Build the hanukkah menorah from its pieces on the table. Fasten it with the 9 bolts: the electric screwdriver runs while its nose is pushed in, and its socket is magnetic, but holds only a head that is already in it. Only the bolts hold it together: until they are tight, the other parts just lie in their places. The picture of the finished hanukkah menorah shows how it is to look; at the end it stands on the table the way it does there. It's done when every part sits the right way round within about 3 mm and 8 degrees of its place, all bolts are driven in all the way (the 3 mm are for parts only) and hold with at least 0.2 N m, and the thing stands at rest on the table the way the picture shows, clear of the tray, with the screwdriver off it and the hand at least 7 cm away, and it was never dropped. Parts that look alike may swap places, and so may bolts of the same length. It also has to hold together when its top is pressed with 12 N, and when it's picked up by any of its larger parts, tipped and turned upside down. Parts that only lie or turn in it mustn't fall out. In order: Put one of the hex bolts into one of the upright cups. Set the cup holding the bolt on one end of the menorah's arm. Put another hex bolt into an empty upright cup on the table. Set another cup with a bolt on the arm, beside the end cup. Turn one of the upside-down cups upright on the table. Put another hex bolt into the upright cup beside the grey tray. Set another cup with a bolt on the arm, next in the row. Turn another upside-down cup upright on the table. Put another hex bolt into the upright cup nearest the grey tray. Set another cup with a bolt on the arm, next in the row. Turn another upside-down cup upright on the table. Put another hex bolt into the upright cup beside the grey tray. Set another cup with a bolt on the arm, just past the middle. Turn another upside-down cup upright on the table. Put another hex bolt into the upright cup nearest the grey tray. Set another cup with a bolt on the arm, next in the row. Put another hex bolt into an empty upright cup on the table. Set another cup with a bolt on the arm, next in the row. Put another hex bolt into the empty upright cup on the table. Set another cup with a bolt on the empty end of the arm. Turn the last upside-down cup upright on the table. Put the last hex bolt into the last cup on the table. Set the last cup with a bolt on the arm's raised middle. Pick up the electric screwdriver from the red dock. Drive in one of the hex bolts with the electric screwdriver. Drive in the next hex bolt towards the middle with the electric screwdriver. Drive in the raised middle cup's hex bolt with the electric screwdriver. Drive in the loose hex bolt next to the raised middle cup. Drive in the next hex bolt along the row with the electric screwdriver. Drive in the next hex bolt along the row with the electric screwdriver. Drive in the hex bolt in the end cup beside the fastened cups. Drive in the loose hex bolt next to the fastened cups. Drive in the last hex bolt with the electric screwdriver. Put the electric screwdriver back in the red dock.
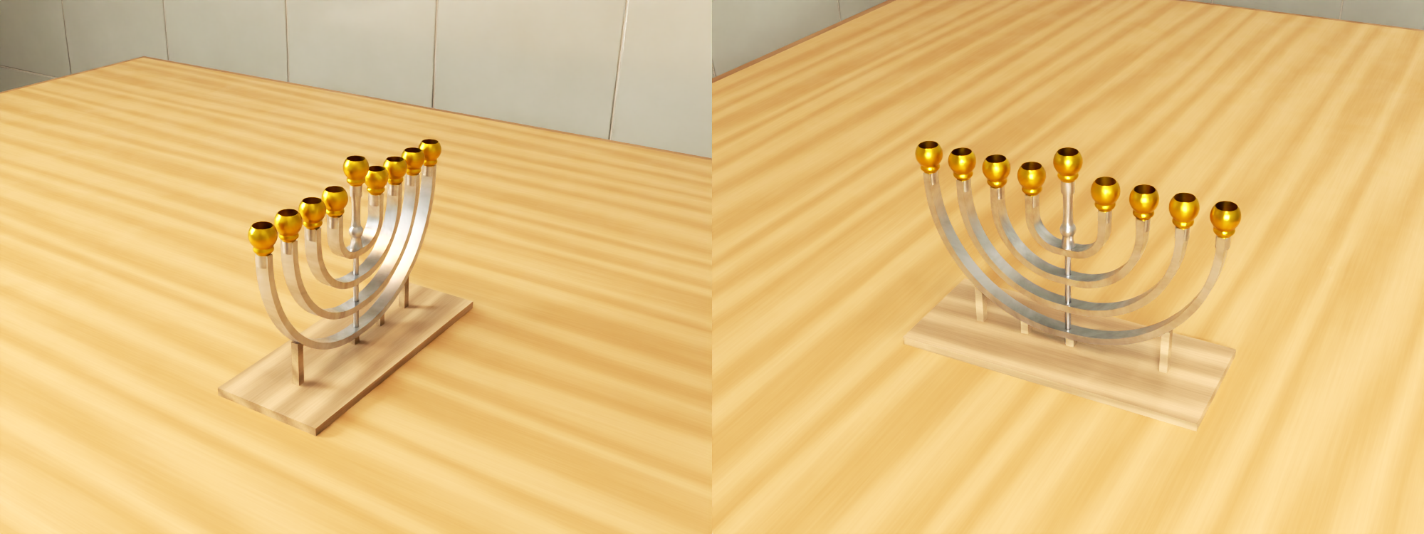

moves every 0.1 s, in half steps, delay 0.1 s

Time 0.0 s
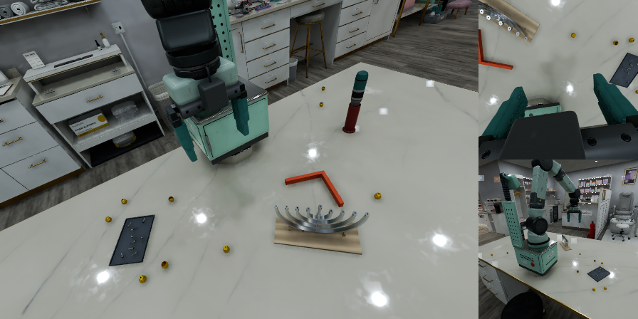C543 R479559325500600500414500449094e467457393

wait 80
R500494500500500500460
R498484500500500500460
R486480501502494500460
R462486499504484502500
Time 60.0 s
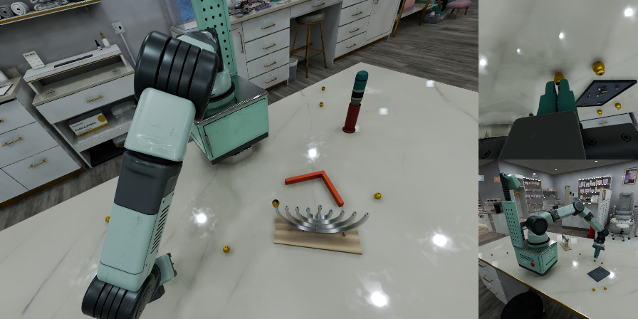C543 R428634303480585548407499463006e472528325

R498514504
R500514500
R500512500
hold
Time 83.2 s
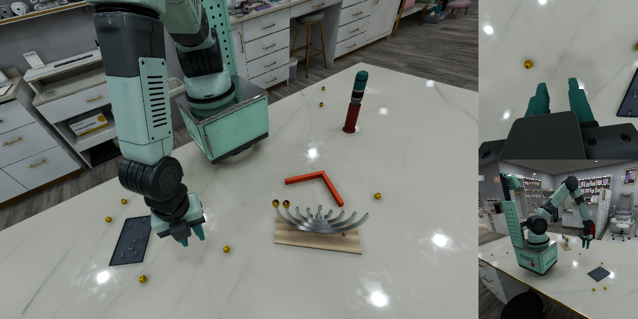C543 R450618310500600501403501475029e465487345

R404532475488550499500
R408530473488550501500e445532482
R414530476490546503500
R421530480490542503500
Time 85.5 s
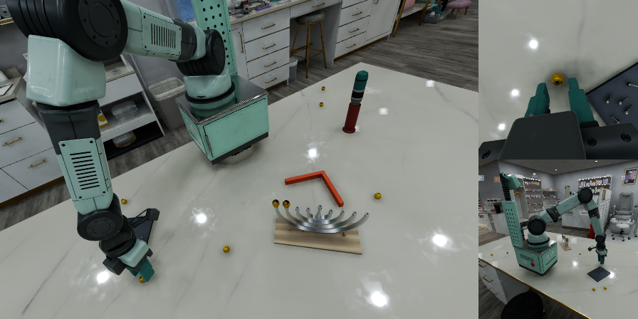C543 R414638300495599488408500539029e440506335

R500516498
R500512498498498500485
hold
R498500500500500500500
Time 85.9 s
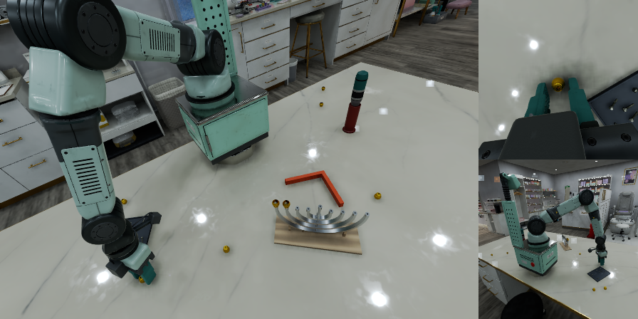C543 R414641299495599487408500539029e439509335

R500500500
hold
hold
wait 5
Re488498505
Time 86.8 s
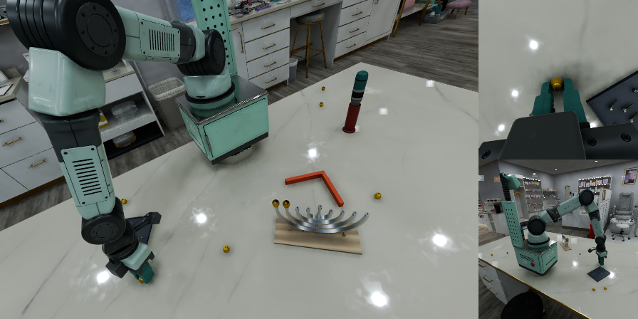C543 R414641299495599487408500539017e438509335

R500498500
R502488502500502500500
R504478506502508500500
R504476520506524496500
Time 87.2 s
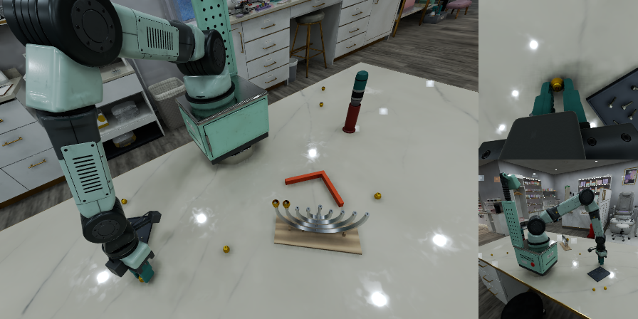C543 R415639300495599487408500540017e437508335

R509482535511540493500
R511490543515548491500
R513494545517552487500
R513498543519550481500
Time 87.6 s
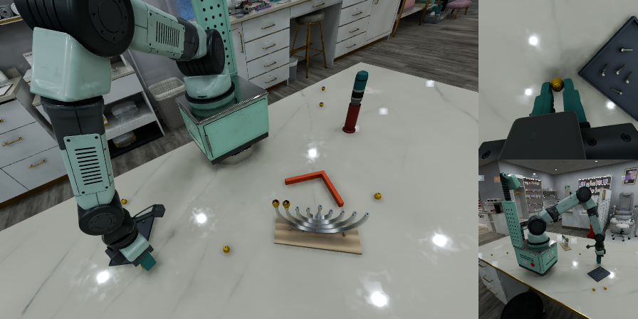C543 R417636307498600497424500565017e444504335

R511500541520548477500
R511502539520546473500
R511502541518546471500
R511500539514546467500
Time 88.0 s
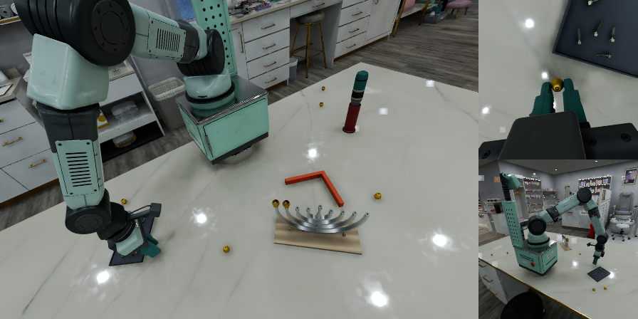C543 R419636316516598509451500587017e444507334

R509498535513544465500
R506498531511538461500
R506498527511534455500
R504496522508530450500
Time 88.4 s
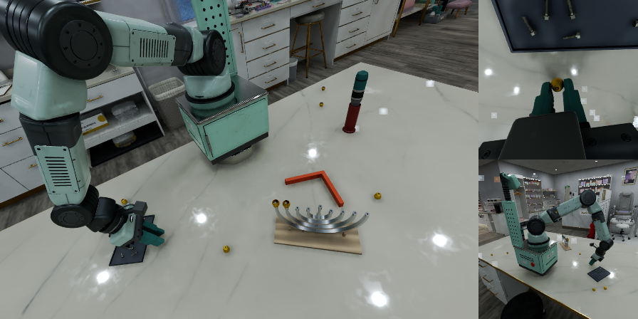C543 R421636323544589509480500598017e431510336

R504498520506526448500
R503498520504524448500
R503498520502522448500
R501502518498522450500
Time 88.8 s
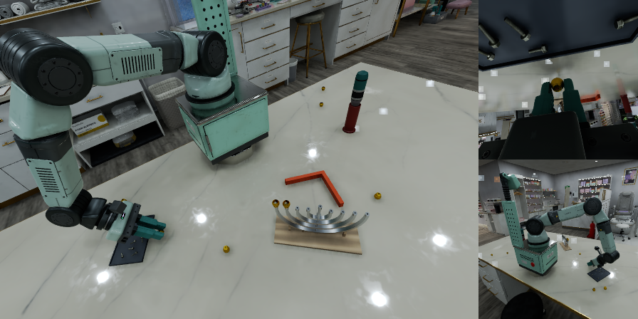C543 R422635327574567501499500600017e414521341

R501508518498520452500
R501512514497514466500
R501514508497510480508
hold
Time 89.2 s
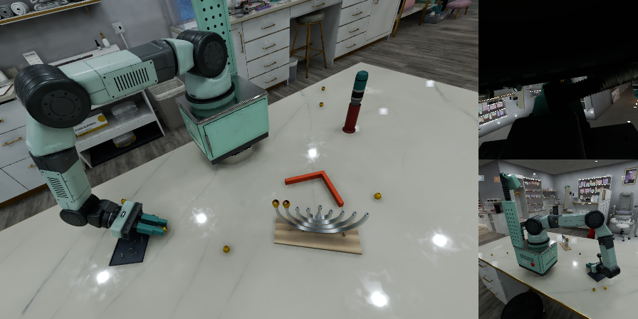C543 R422636331590543490511500599017e400536349

R500504500
hold
hold
hold
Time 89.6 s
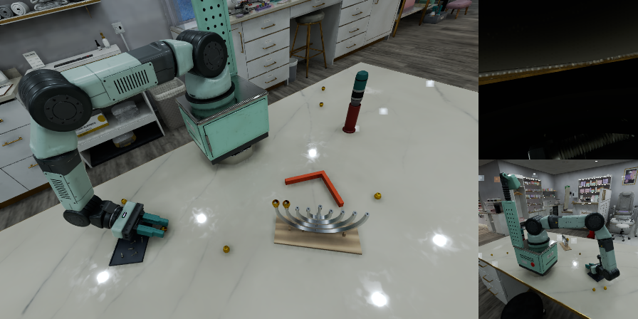C543 R422637331591541488513500599025e399538350

hold
hold
hold
hold
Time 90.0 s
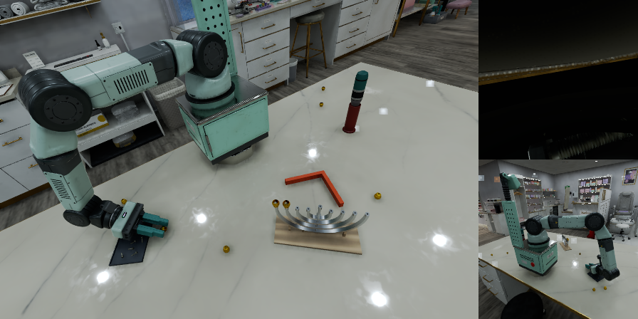C543 R422637331591541488513500599025e399538350

R500500500500500504505
R496498502503500516500
R492498501506500533500
R490496501506500551497
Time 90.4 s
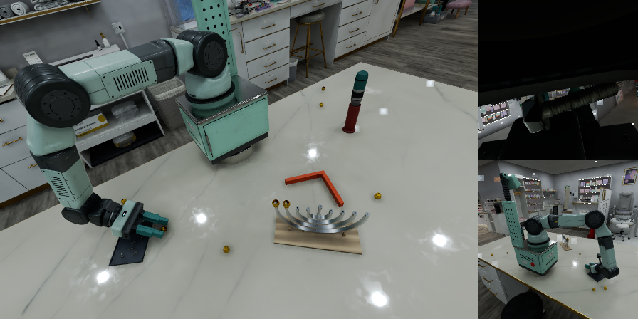C543 R421637331587548489513500599030e400536349

R488494501507500563500
R488492501509498571500
R488494501509498573500
R490496501509500571500
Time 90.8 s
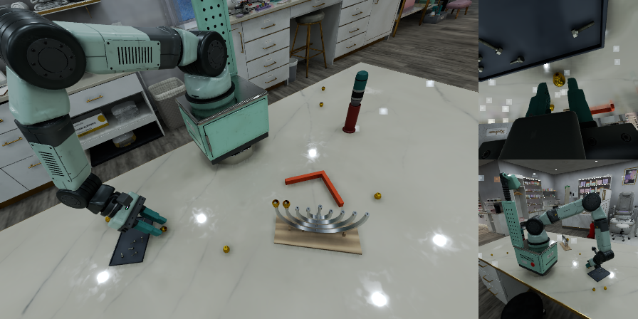C543 R419636331557582493512500599027e413515344

R492496501511500571500
R494496502511500569500
R496496500507500563500
R498496502505500546500
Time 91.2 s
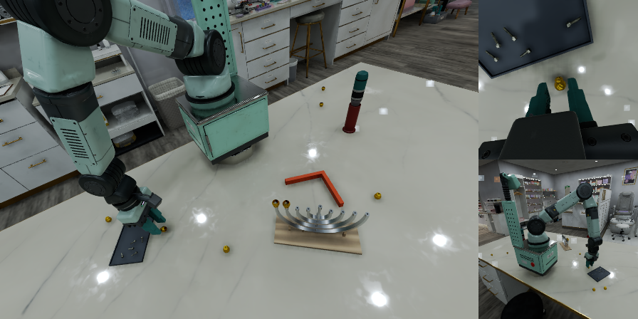C543 R417635331510599499512500599027e435501340

R498496502504500530500
R498498500503500514500
hold
hold
